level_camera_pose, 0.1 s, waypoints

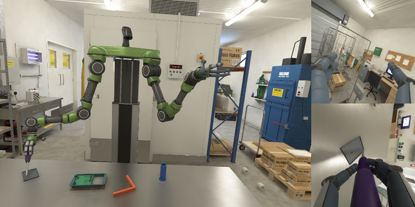R -805 573 1038, 35 57 -75, 24 -82 -52, 18, tips 0 -18 145, 12 15 144, -12 19 147. L 364 -55 918, 79 -23 -57, -61 -25 -75, 118, tips 0 68 145, 12 -67 146, -12 -67 147. Base. Camera 1433, 1 17 99, 100 -6 0
R299643509535557425524418448018t500500500i500500500m500500500 L591486480579477443439475425118t500500500i500500500m500500500 B500500500

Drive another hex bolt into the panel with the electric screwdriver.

R298647513531551419511414450003t500527486i500481492m500472486 L591486480579477443438475426118i500502500m500502500
